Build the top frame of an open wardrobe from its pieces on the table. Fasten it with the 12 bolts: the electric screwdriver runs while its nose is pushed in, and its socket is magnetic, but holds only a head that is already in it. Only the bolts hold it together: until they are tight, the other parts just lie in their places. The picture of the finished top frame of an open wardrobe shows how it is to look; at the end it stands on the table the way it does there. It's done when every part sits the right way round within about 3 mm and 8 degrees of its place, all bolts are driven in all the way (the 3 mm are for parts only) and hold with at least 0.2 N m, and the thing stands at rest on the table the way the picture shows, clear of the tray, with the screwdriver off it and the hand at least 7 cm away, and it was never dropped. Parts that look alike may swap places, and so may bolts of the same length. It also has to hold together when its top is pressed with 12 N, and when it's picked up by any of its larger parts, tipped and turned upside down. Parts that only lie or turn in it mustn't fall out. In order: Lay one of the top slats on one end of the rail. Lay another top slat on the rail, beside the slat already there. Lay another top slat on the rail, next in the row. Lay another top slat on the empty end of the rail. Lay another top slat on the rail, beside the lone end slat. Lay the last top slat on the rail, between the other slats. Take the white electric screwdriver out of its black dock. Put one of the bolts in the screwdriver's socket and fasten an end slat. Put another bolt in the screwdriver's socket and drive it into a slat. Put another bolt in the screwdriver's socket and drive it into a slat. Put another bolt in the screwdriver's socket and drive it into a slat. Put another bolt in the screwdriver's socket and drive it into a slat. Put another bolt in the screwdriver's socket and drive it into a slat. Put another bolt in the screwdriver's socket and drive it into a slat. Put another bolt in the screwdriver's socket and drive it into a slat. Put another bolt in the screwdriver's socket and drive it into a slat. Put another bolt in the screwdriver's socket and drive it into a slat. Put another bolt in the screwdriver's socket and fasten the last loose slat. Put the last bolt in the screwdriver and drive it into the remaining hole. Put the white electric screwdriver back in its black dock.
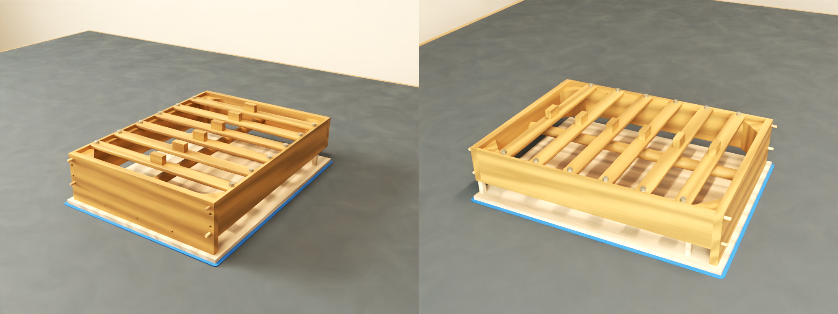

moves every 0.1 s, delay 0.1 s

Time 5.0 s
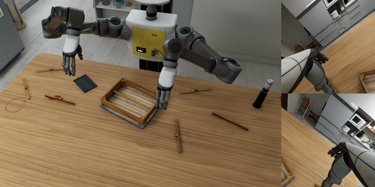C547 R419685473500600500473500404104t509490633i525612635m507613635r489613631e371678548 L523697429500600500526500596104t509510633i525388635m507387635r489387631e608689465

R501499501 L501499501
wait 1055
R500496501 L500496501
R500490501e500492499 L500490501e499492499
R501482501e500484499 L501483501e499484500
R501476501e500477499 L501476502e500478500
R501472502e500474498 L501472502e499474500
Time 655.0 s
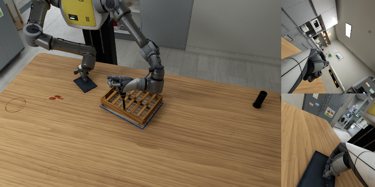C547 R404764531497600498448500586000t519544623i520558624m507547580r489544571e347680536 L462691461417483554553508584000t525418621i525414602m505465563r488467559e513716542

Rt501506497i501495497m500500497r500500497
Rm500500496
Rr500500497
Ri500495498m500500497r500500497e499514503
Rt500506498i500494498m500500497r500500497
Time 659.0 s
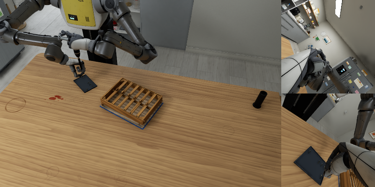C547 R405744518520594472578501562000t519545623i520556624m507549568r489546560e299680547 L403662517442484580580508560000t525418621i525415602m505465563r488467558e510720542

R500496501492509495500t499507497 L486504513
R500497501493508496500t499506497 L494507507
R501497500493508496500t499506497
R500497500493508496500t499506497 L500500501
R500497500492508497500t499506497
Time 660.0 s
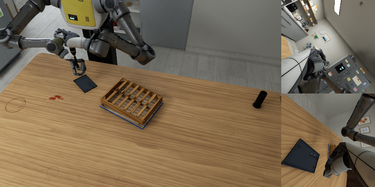C547 R405740515517578440596501529000t519545622i520556624m507549568r489546560e290701560 L398663522444484581581509558000t525418621i525415602m505465563r488467558e507721541

R501495498485518495500t499506498
R503495497484519497500t499506497
R504495496482520500500t499506497
R504494496481521503500t499506497
R504494496481522504500t499506498i501494497
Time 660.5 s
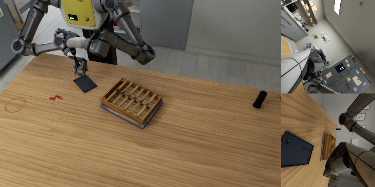C547 R406737512498559419600500497000t519546622i520556624m507549568r489546560e300727572 L398663522444484581581509558000t525418621i525415602m505465563r488467558e507721541

R504495496481522504500t499506498
R504495496481522504500i501495497r500500501
R504494496482521505500m500500501r500500502
R504494497482521505500m500499502r500499502
R503490497486516503500
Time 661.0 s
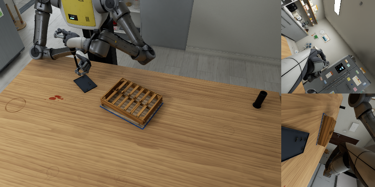C547 R406733509463532413592499461000t519546623i520556624m507548568r489546561e321743580 L398663522444484581581509558000t525418621i525415602m505465563r488467558e507721541

R503483498491510502500m500500502r500499501
R501479498e511494489
R500479500
R499484501
hold
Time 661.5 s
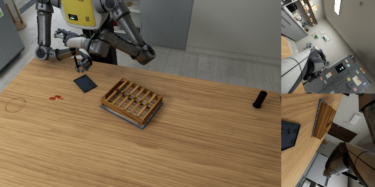C547 R406724508451521415586496450000t519546623i520556624m507548570r489545563e331743578 L398663522444484581581509558000t525418621i525415602m505465563r488467558e507721541

hold
hold
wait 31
R499498502499499500500
R499497502499494499500
R499495503500490497500
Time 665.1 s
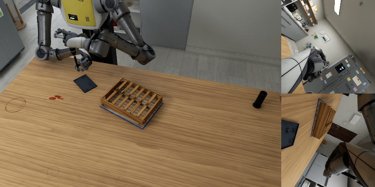C547 R406723508452521415586496450000t519546623i520556624m507548570r489545563e332743577 L398663522444484581581509558000t525418621i525415602m505465563r488467558e507721541

R498494503500488496500
R498493503500489497500
R499494502500493498500
R500495501
R500497501
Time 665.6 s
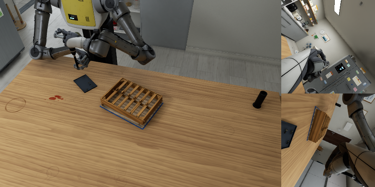C547 R407721508468523408593492465000t519546623i520556624m507548571r489545563e322741577 L398663522444484581581509558000t525418621i525415602m505465563r488467558e507721541

hold
R499497501
R499496501
R500496501
R500497501
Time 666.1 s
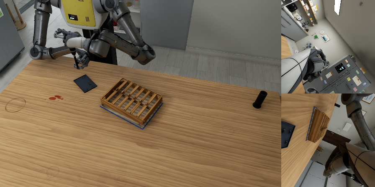C547 R407720508468523408593492465000t519546623i520556624m507548571r489545563e322741577 L398663522444484581581509558000t525418621i525415602m505465563r488467558e507721541

hold
hold
R499500501
R499501501
R499503502
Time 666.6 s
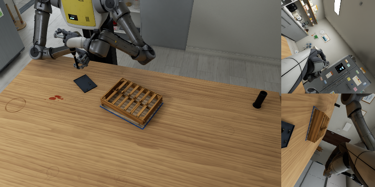C547 R407719508468523408593492465000t519546623i520556624m507548571r489545563e322740576 L398663522444484581581509558000t525418621i525415602m505465563r488467558e507721541

R499504502
R499505502
R499506501i501495498
R500508501e495500502
R500509501t500504498m500499502r500500502
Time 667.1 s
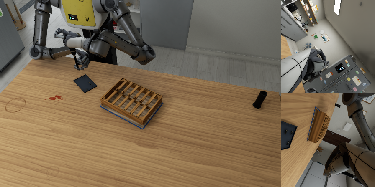C547 R407722508468523408593492465000t519547623i520555623m507548571r489545563e322741578 L398663522444483581581509558000t525418621i525415602m505465563r488467558e507721541

Ri500497498
Rm500500503r500500502
Ri501496498
Rt501506498i501495498m499500500
Rt501506498i501494498m500500498r500500498
Rt501505498i501495498m500500497
Rt500503499i500497499m500500499r500500499
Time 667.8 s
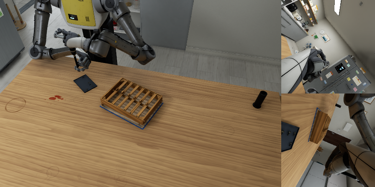C547 R407724508468523408593492465000t519547623i520555623m507547573r489545564e321741578 L398663522444484581581509558000t525418621i525415602m505465563r488467558e507721541

Rt500502499i500498499m500500503r500499502
Rm500500504r500499504
Rm500500504r500499504
Rt500503499i500497499
Rt501504498
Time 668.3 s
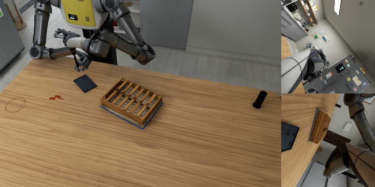C547 R407724508468523408593492465000t519546623i520555624m507547575r489544567e321741578 L398663522444484581581509558000t525418621i525415602m505465563r488467558e507721541

hold
Rt500503499m500500501
Rr500500501
hold
Rt500502499i500498499m499500501r500500501
Rm499500502r500500501
hold
Rt500503499m500500501
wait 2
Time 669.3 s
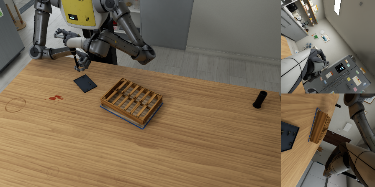C547 R407724508468523408593492465000t519546623i520555624m507547578r489544569e321741578 L398663522444484581581509558000t525418621i525415602m505465563r488467558e507721541

hold
hold
hold
hold
hold
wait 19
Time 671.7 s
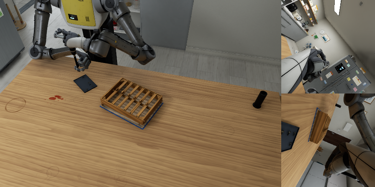C547 R407724508468523408593492465000t519546623i520555624m507547578r489544569e321741578 L398663522444484581581509558000t525418621i525415602m505465563r488467558e507721541

hold
hold
hold
hold
hold
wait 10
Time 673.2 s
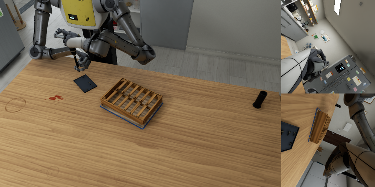C547 R407724508468523408593492465000t519546623i520555624m507547578r489544569e321741578 L398663522444484581581509558000t525418621i525415602m505465563r488467558e507721541

R500503502503500499500 L503495501
R500507503507500497500t500502499 L509491499499498500500
R500507503515500494500 L522495496499493500500e522495514
R500505503522500492500 L536504494500487499500
R501503504527500491500t500501499i500499499m500500501r500500501 L547510492500484500500
R501503504528500490500t500498499i500502500e511495489 L551513491499484500500
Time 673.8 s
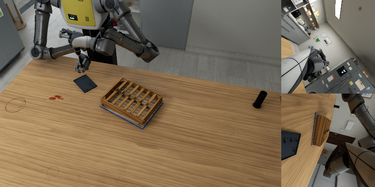C547 R407728509470542414593492464000t519546623i520555624m507547578r489544569e323742578 L406662519436484575575509565000t525418621i525415602m505465563r488467558e516719547

R500503504527500490500t499496499i499504500m500500502r500500502e502487482 L551514490499484500500
R500504503527499490500i499504500e492478475 L550514490500484500500
R500504502528499491500e486472472 L550514490500484500500
R499504502528499491500e482470473 L550514490499484500500
R499504502526496492500i500501500e484475480 L551514490499484500500
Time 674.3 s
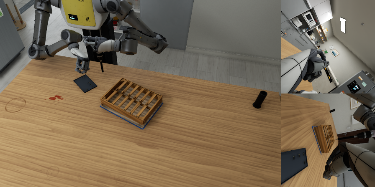C547 R408732511482582445592495462000t518542622i519560624m507547580r489544571e323735569 L432670513417484553552509585000t525418621i525415602m505465563r488467558e531722573

R499505502524492494500 L551514490499484500500
R500505502521486496500 L551514490499484500500
R499505502518480498500 L551515491500484500500
R499505502516476499500 L550515491500484500500
R500505502516475499500 L549514492499484500500
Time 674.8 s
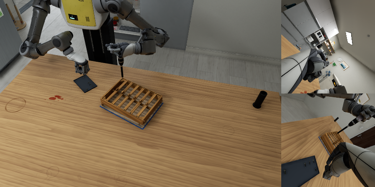C547 R409736513495598480598501478000t518541622i519560624m507547580r489544572e317724561 L458678506405484527525509596000t525418621i525415602m505465563r488467558e534725595

R500505501515475499500 L542513493499486500500e497506523
R500505501514475499500 L533514494500489500500
R501506502510474499500 L519516496500494500500
R501506504505472499500 L507517499
R501507505502471500500 L501512501
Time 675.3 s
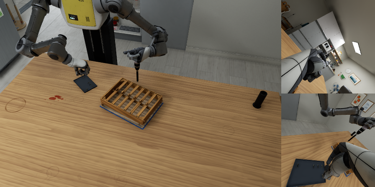C547 R410739515499600502597500523000t518541622i519560624m507547580r489544572e319714553 L478686501402484505504509599000t525418621i525415602m505465563r488467558e532729606

R501507505500471500500
R502506505500471500500e517477484
R501506505500471500500e516471482
R501506505500472501500e518469483
R501506505500472500500e521473485
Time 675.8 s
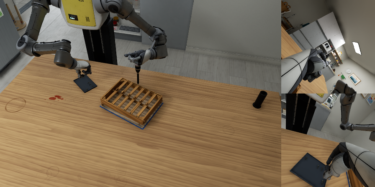C547 R411743517498600503572500569000t518541622i519560624m507547580r489544572e327704546 L478689501402483505504510599000t525418621i525415602m505465563r488467558e531731607

R501506505500471500500e523471486
R501506506500471500500e524470486
R501506506500472500500e526469488
R501506505500472500500e527475491
R501505505499471500500e529477493
